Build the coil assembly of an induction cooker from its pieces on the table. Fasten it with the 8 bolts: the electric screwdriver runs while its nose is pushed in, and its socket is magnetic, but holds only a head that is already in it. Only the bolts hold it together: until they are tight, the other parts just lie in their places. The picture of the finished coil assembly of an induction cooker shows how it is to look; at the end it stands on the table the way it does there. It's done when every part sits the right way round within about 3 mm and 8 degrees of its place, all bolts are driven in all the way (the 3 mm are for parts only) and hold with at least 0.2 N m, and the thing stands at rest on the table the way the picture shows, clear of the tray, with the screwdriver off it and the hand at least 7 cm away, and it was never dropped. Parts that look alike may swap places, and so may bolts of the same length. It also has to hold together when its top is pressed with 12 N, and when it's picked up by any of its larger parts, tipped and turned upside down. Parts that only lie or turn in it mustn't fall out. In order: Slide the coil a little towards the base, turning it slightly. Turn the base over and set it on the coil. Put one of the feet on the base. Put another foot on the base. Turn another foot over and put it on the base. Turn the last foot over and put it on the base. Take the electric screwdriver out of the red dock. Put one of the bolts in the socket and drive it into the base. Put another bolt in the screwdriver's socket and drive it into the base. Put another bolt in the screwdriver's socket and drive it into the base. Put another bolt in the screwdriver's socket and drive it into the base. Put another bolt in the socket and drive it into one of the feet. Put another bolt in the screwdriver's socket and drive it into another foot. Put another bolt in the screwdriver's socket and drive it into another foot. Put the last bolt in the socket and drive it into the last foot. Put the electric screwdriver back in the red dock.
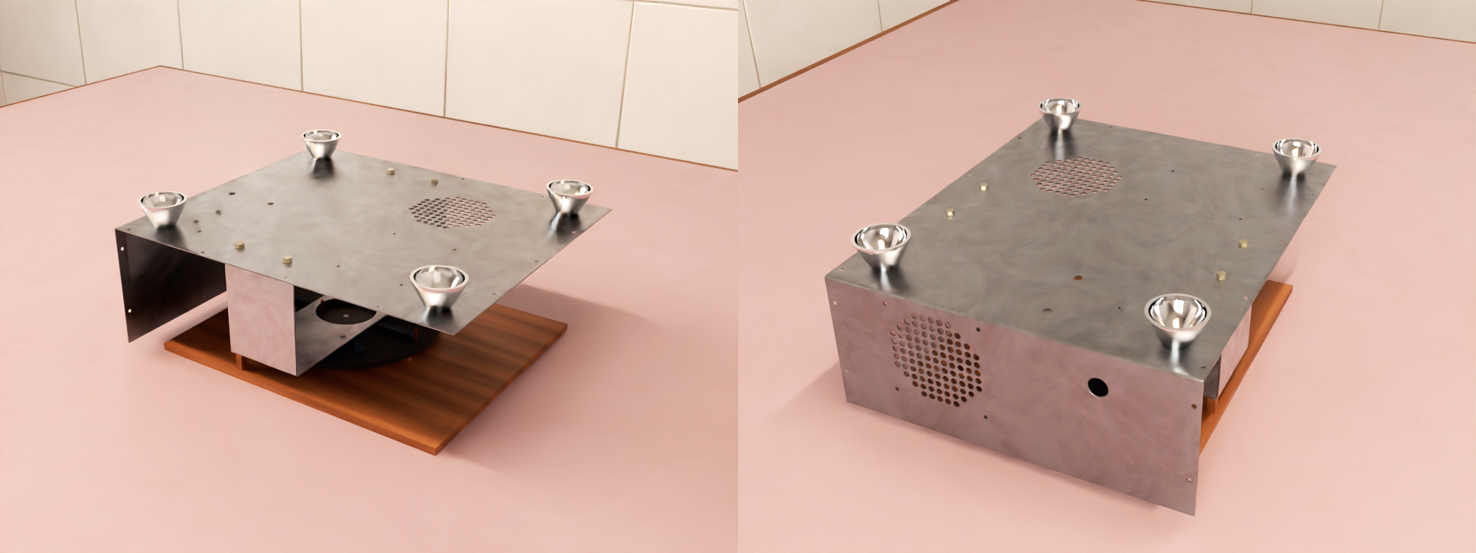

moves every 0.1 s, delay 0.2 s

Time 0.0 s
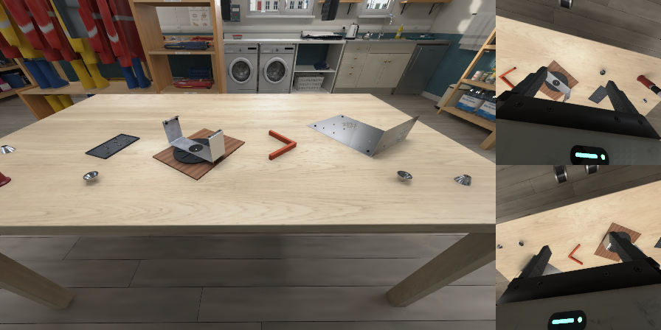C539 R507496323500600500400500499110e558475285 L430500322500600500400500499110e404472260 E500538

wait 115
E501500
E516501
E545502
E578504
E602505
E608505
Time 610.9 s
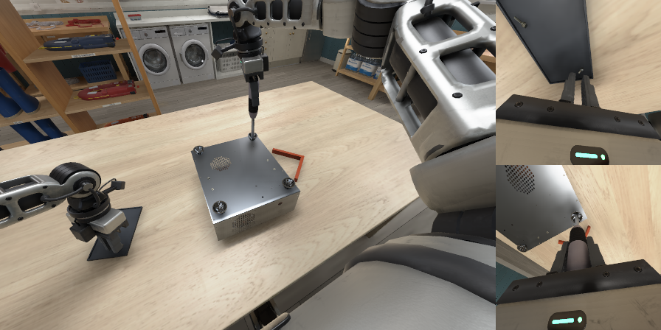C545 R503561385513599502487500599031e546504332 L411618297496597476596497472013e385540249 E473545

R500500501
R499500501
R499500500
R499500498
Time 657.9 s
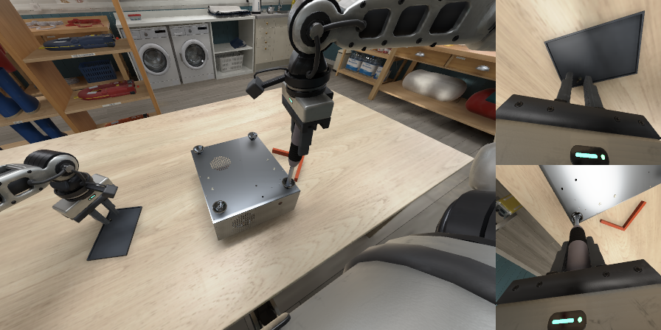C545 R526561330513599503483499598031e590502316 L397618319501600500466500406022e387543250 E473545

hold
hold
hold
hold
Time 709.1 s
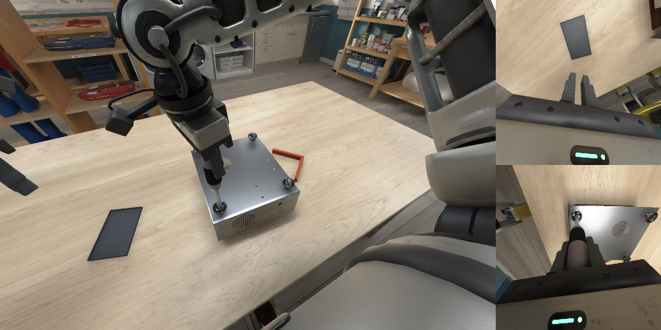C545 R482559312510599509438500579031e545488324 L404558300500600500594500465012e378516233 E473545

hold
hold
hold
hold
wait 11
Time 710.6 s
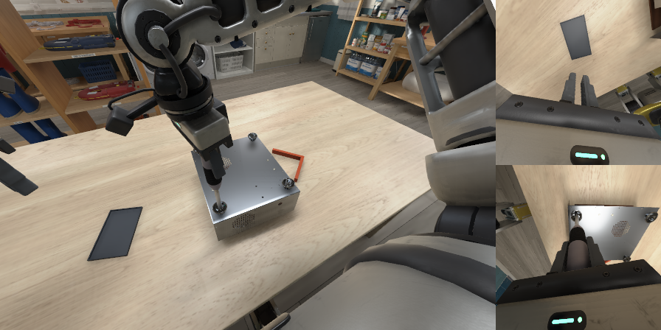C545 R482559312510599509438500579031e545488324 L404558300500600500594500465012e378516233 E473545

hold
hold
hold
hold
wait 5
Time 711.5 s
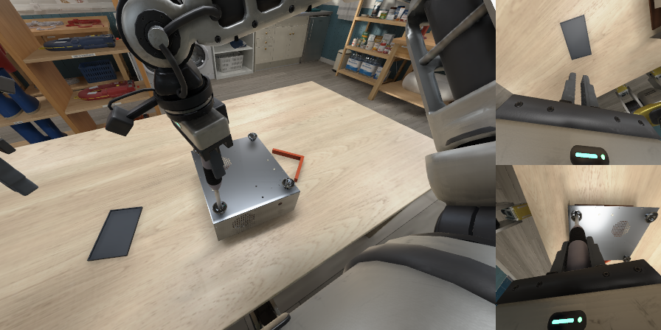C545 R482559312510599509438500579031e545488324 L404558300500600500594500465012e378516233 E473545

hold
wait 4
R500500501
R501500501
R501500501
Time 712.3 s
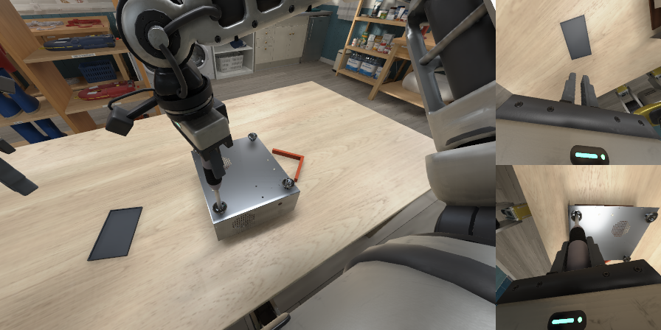C545 R482559312510599509438500579031e545488324 L404558300500600500594500465012e378516233 E473545

R501501500
R500501500
hold
R499500500
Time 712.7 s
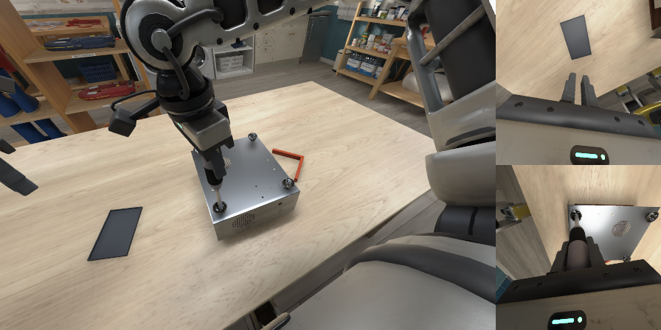C545 R482560313510599509438500579031e545488324 L404558300500600500594500465012e378516233 E473545

R500500500
hold
hold
hold
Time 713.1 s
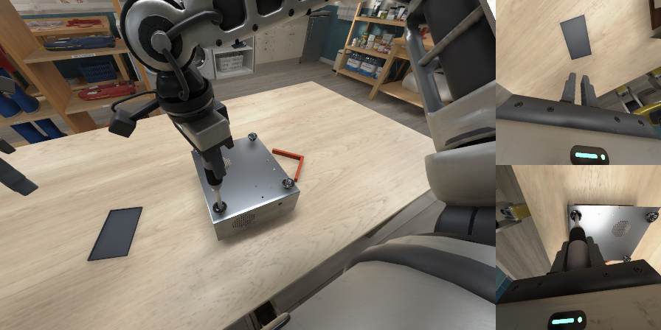C545 R482560313510599509438500579031e545488324 L404558300500600500594500465012e378516233 E473545

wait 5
R500501499
hold
hold
hold
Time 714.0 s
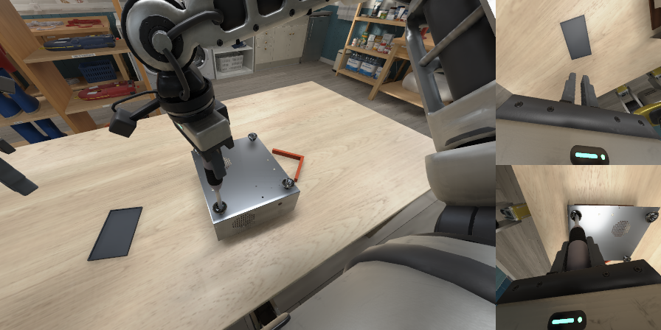C545 R482560313510599509438499579031e545488324 L404558300500600500594500465012e378516233 E473545

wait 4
R500500500
R500499500
R499497500
R498497499e499497497
R498498498
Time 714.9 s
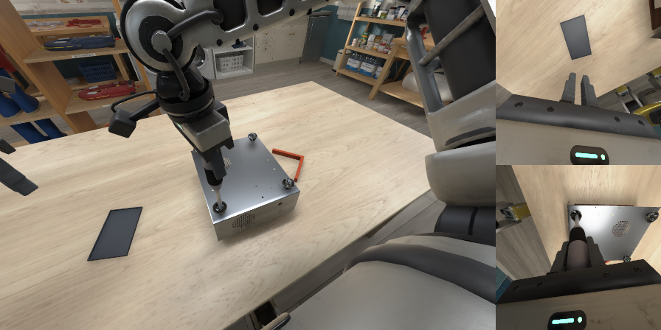C545 R482560313510599509438499579031e545488324 L404558300500600500594500465012e378516233 E473545

R499499498
hold
R500501500
R500502500
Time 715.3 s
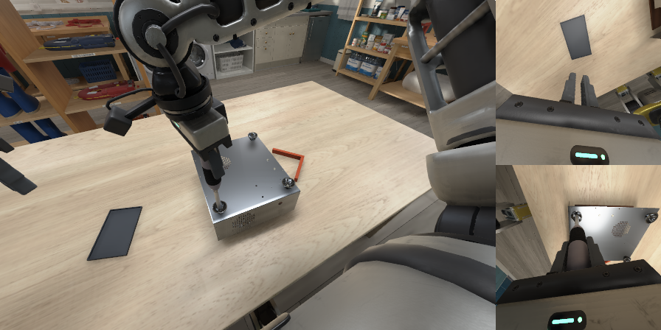C545 R482559312510599509438500579031e544487324 L404558300500600500594500465012e378516233 E473545

R500502499
hold
R500502499
hold
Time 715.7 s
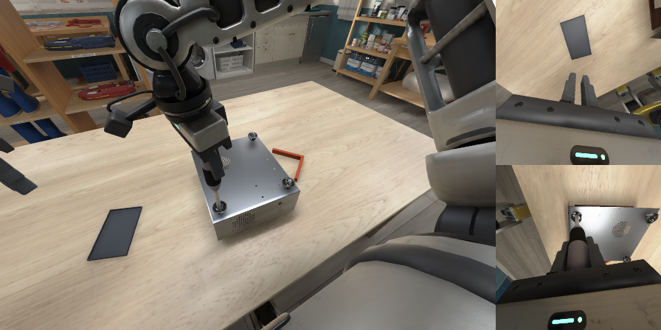C545 R482559312510599509438499579031e544487324 L404558300500600500594500465012e378516233 E473545

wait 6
R501500500
R501498500
R500498500
hold
R500499500
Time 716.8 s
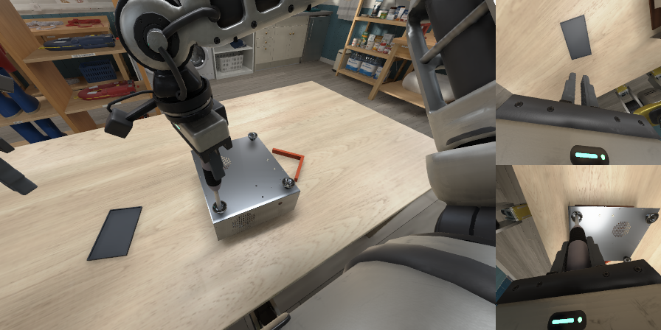C545 R482559312510599509438500579031e544487324 L404558300500600500594500465012e378516233 E473545

R501500500
R500501500
R499502500
R500502500 L500500500
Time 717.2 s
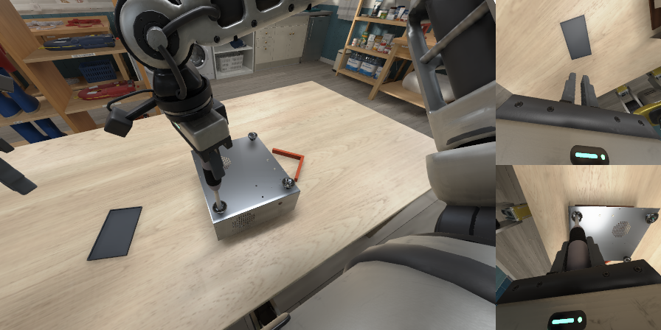C545 R482559312510599509438500579031e544487324 L404558300500600500594500465012e378516233 E473545

hold
hold
hold
hold
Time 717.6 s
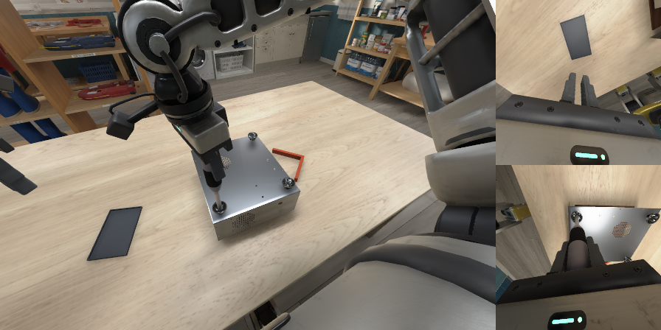C545 R482560312510599509438500579031e544488324 L404558300500600500594500465012e378516233 E473545

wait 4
R500500500
R500501500
R500502500
hold
R499501501
hold
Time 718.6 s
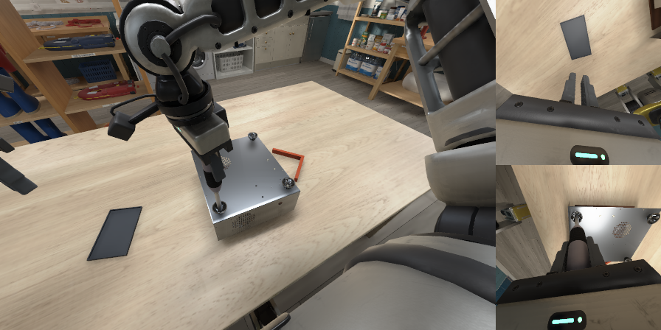C545 R482561312510599509438500579031e544488324 L404558300500600500594500465012e378516233 E473545

R499500500
R499500499
R500500498
R502500498
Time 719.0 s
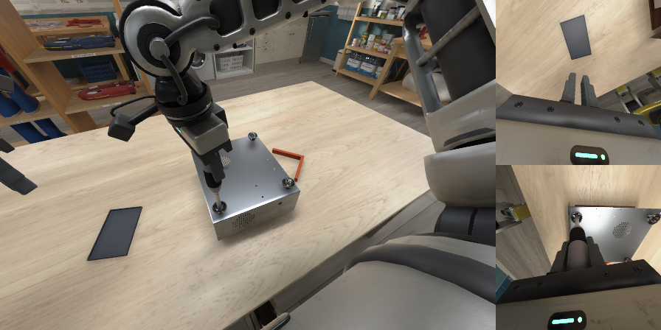C545 R482561312511599508438500579031e543488324 L404558300500600500594500465012e378516234 E473545

R502500499
R502500501
R501500502
R500500503
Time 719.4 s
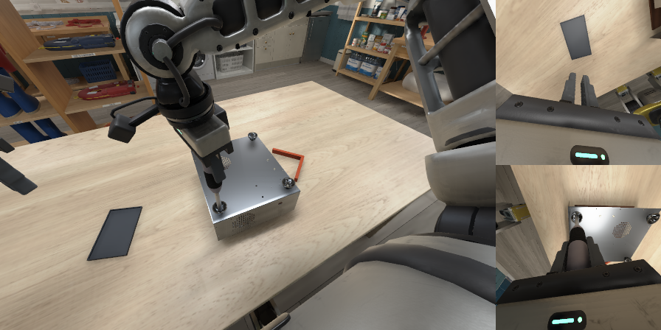C545 R482561312510599509438499579031e544488324 L404558300500600500594500465012e378516233 E473545

R498500502
R497500500
R497500498
R499500497
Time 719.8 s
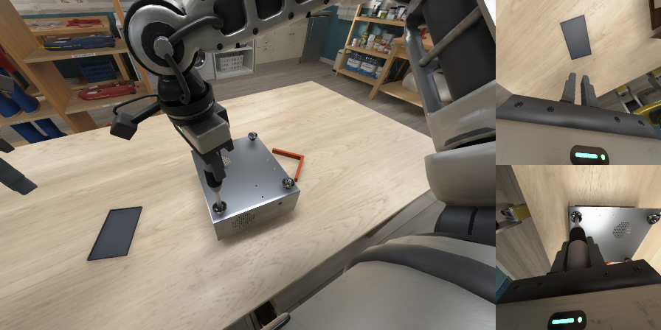C545 R482561313510599508438500579031e544488325 L404558300500600500594500465012e378516233 E473545

R501500497
R502500499
R501500501
hold
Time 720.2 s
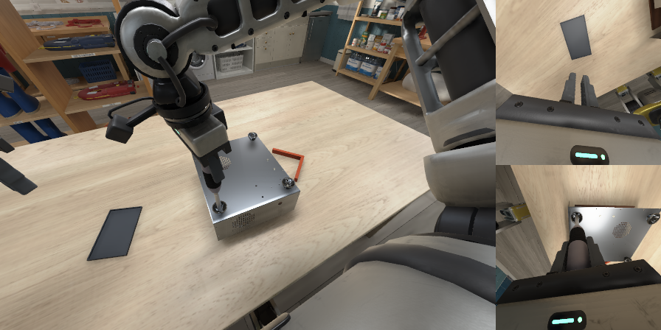C545 R482561312511599509438499579031e543488324 L404558300500600500594500465012e378516233 E473545

hold
R500500500
hold
hold
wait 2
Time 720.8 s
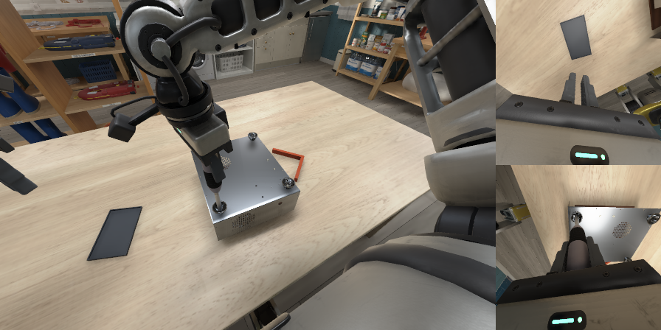C545 R482561312510599509438499579031e544488324 L404558300500600500594500465012e378516233 E473545

R499501500
R499503500
R499505500
R500506500
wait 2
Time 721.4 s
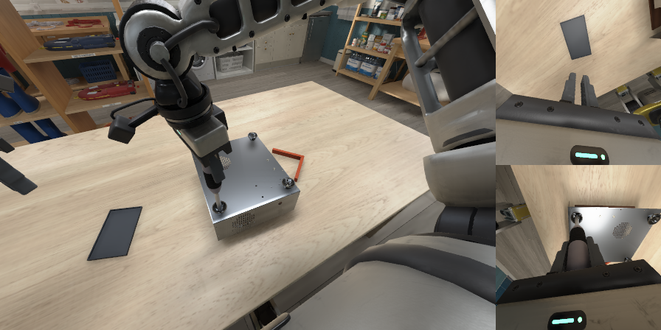C545 R482562312511599509438500579031e543488325 L404558300500600500594500465012e378516234 E473545

hold
hold
R500504500
hold
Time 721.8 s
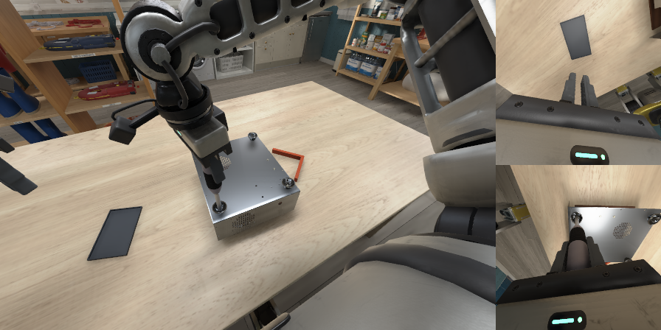C545 R482562312511599509438500579031e543488325 L404558300500600500594500465012e378516234 E473545

hold
hold
hold
R501504500
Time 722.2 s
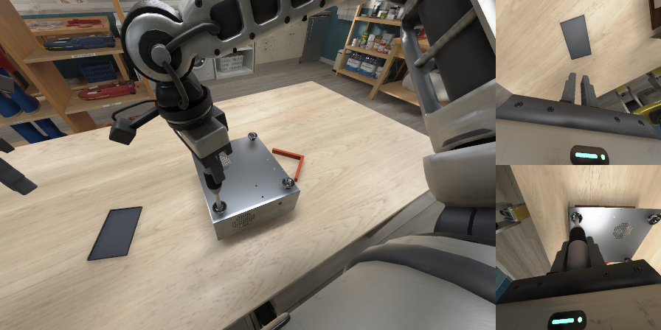C545 R482562312511599509438499579031e543488325 L404558300500600500594500465012e378516234 E473545

hold
hold
hold
R500504499
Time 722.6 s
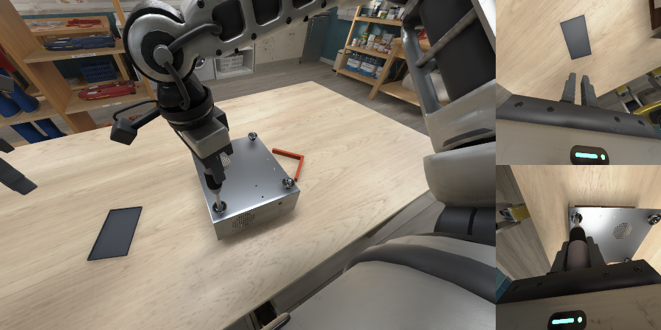C545 R482562312510599509438499579031e543489325 L404558300500600500594500465012e378516234 E473545

hold
R500504500
hold
hold
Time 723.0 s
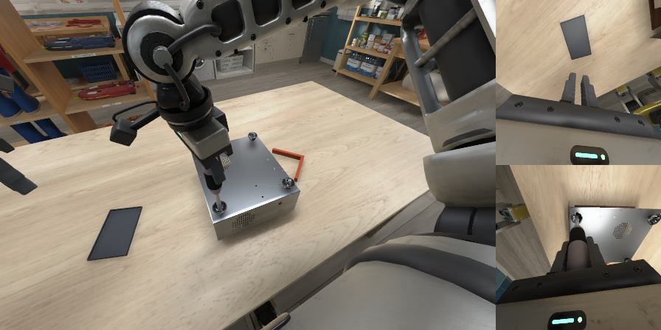C545 R482562312510599509438499579031e543489325 L404558300500600500594500465012e378516234 E473545

R500504500
hold
hold
R500504500
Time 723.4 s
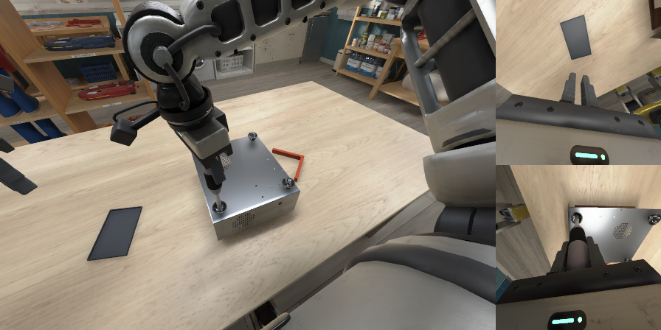C545 R482562312510599509438499579031e543489325 L404558300500600500594500465012e378516234 E473545

hold
hold
hold
hold
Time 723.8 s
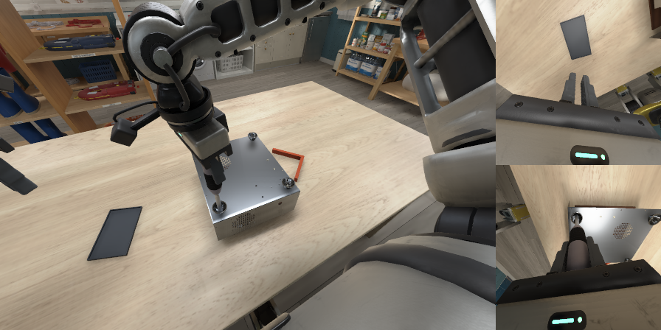C545 R482563312510599509438499579031e543489325 L404558300500600500594500465012e378516234 E473545

R500504500
hold
hold
R500504500
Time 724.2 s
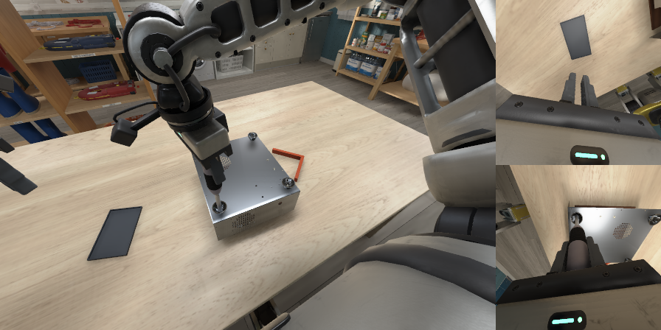C545 R482563312510599509438499579031e543489325 L404558300500600500594500465012e378516234 E473545

hold
hold
hold
hold
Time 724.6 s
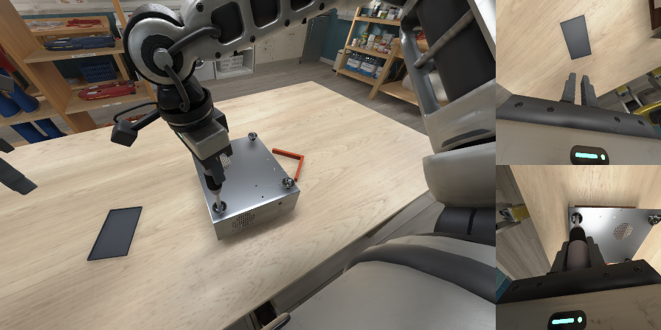C545 R482563312510599509438499579031e543489325 L404558300500600500594500465012e378516234 E473545

hold
hold
hold
hold
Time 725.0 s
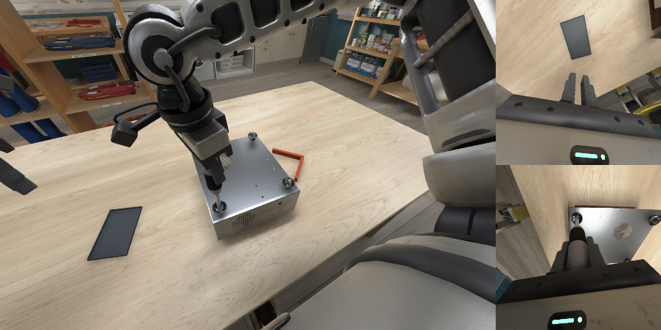C545 R482563312510599509437499578031e543489325 L404558300500600500594500465012e378516234 E473545

hold
hold
hold
hold
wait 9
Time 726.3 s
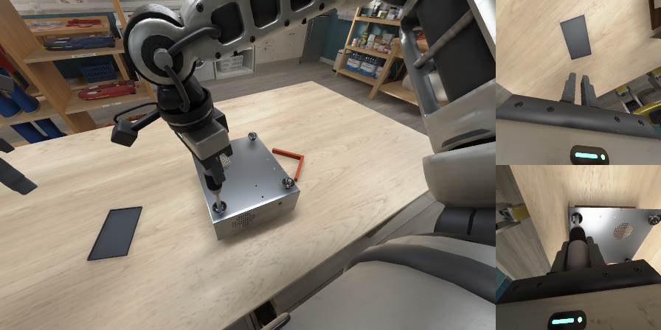C545 R482563312510599509438499579031e543489325 L404558300500600500594500465012e378516234 E473545

hold
hold
hold
hold
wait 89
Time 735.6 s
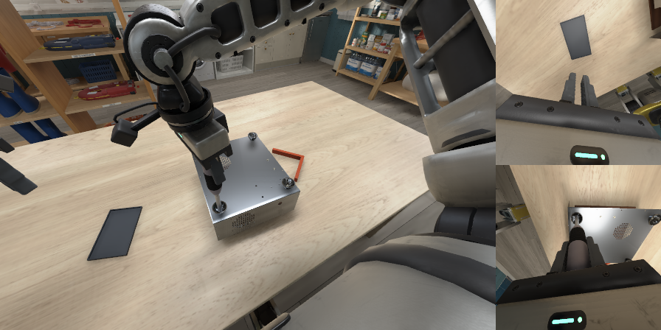C545 R482563312510599509438499579031e543489325 L404558300500600500594500465012e378516234 E473545

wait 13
R501501500
R501497500
R501490501499501500500
R502481502500502500500e507491494
